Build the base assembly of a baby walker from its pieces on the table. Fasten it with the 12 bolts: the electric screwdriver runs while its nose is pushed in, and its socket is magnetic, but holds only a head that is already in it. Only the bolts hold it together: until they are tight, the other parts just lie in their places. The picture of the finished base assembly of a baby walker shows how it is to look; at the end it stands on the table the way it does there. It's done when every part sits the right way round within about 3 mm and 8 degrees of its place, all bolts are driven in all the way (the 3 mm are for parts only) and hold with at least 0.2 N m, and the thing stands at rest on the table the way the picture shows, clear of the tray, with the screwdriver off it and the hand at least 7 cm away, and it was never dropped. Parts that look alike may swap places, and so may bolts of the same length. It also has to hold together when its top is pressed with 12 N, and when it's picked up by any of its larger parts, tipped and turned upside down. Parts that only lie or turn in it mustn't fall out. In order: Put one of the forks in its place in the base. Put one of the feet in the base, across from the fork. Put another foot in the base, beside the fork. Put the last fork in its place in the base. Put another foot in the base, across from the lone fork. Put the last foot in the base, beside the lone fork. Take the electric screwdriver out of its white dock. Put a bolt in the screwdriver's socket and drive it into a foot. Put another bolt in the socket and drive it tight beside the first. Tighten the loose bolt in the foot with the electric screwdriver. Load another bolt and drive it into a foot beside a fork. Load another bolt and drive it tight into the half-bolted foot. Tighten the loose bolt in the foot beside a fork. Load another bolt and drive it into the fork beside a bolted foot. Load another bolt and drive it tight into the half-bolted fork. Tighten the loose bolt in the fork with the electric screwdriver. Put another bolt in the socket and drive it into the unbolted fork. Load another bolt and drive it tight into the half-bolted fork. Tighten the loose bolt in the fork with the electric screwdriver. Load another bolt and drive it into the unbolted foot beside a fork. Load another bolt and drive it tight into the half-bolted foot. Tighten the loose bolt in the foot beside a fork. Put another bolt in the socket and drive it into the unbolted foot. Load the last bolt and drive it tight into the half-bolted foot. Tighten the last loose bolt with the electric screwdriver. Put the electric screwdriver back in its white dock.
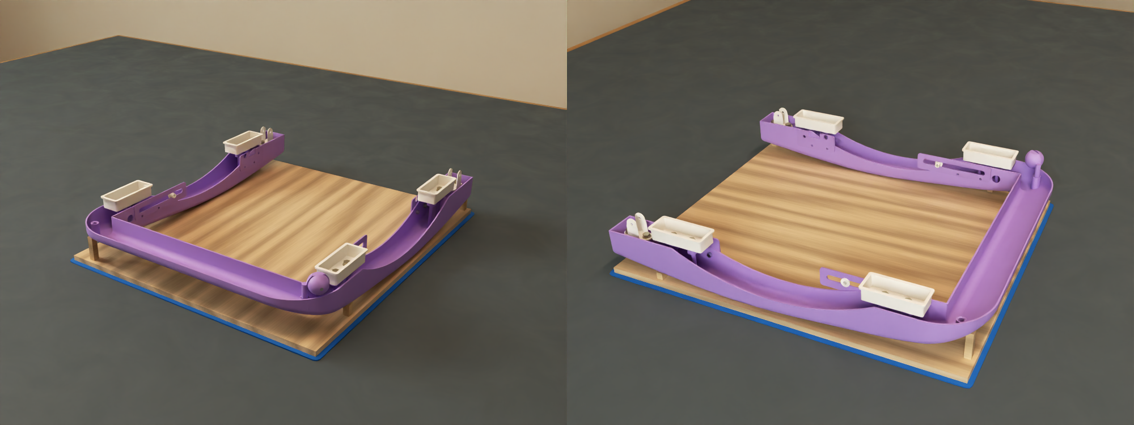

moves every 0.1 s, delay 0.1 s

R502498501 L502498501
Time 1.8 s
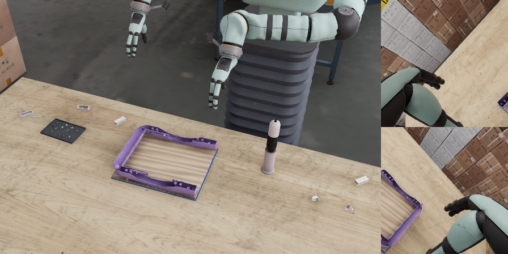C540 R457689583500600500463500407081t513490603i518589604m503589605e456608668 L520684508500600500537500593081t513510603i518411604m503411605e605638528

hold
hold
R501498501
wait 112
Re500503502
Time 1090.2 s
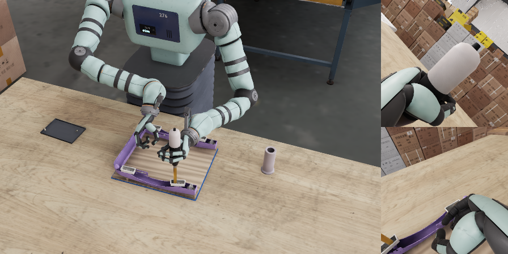C540 R468753528547559434412526460002t515528590i515551592m505536562e403706594 L479733498408497460460496592000t513468602i517463603m504465601e554748594

hold
hold
hold
hold
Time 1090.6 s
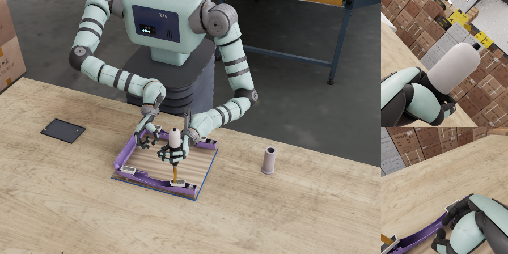C540 R468753528547559434412526460002t515528590i515551592m505536562e403706594 L479733498408497460460496592000t513468602i517463603m504465601e554748594

hold
hold
hold
hold
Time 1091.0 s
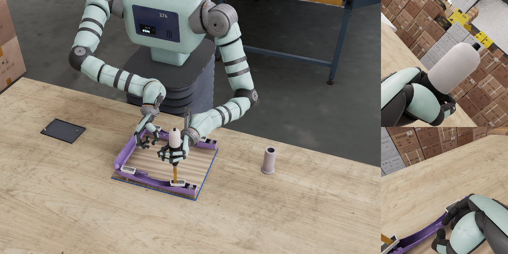C540 R468753528547559434412526460002t515528590i515551592m505536562e403706594 L479733498408497460460496592000t513468602i517463603m504465601e554748594

hold
hold
hold
hold
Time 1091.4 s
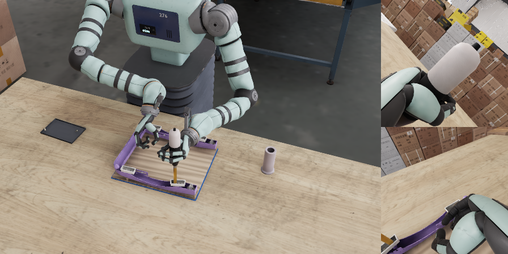C540 R468753528547559434412526460002t515528590i515551592m505536562e403706594 L479733498408497460460496592000t513468602i517463603m504465601e554748594

hold
hold
hold
L499497502
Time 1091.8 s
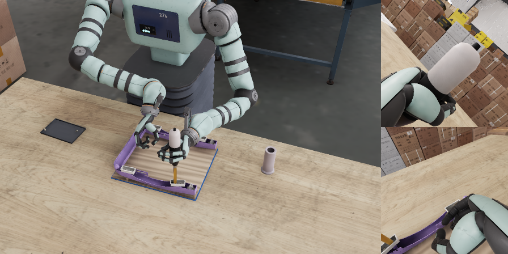C540 R468753528547559434412526460002t515528590i515551592m505536562e403706594 L479733498408497460460496592000t513468602i517463603m504465601e554748594

L499496502
L500495502
L500495502
L499495502
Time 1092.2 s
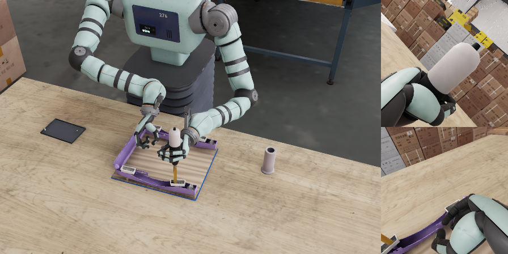C540 R468753528547559434412526460002t515528590i515551592m505536562e403706594 L479733498408497460460496592000t513468602i517463603m504465601e554747594

L499493501
L499492501
L499493501
L500494501
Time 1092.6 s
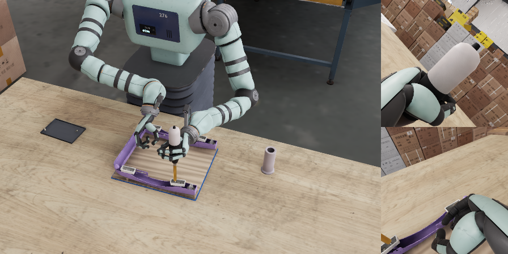C540 R468753528547559434412526460002t515528590i515551592m505536562e403706594 L479731498408497460460496592000t513468602i517463603m504465601e554747593

L500494502
hold
hold
hold
hold
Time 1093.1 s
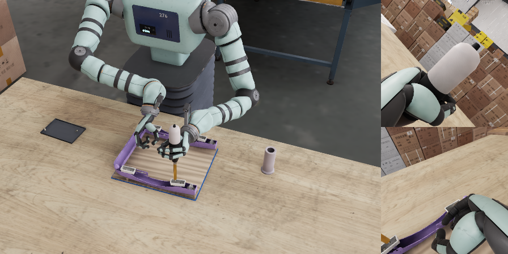C540 R468753528547559434412526460002t515528590i515551592m505536562e403706594 L479730498408497460460496592000t513468602i517463603m504465601e555747593

hold
hold
hold
hold
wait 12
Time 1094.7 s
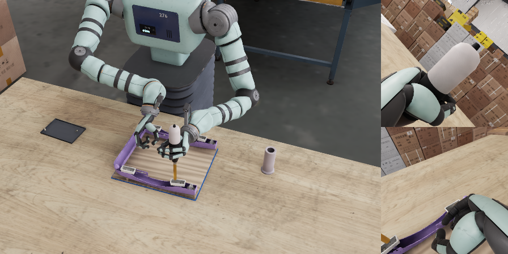C540 R468753528547559434412526460002t515528590i515551592m505536562e403706594 L479730498408497460460496592000t513468602i517463603m504465601e555747593

hold
hold
hold
hold
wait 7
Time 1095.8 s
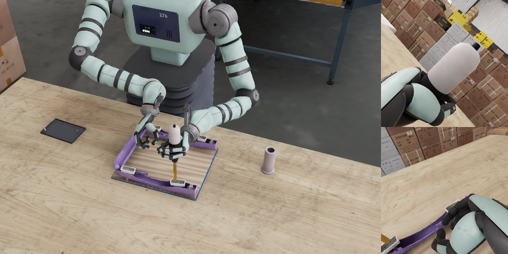C540 R468753528547559434412526460002t515528590i515551592m505536562e403706594 L479730498408497460460496592000t513468602i517463603m504465601e555747593

hold
hold
hold
hold
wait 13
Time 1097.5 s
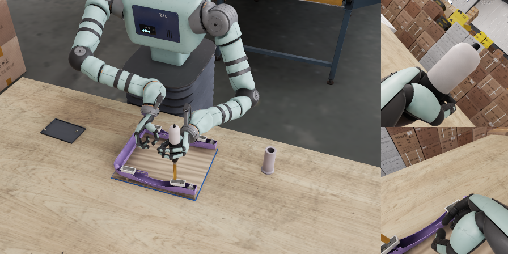C540 R468753528547559434412526460002t515528590i515551592m505536562e403706594 L479730498408497460460496592000t513468602i517463603m504465601e555747593

hold
hold
hold
hold
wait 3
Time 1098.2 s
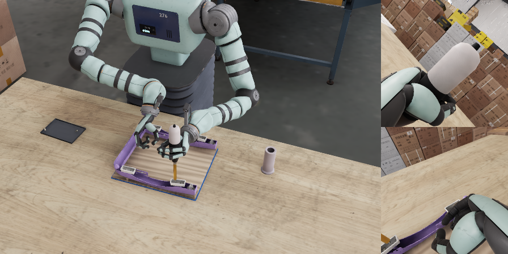C540 R468753528547559434412526460002t515528590i515551592m505536562e403706594 L479730498408497460460496592000t513468602i517463603m504465601e555747593

hold
hold
hold
hold
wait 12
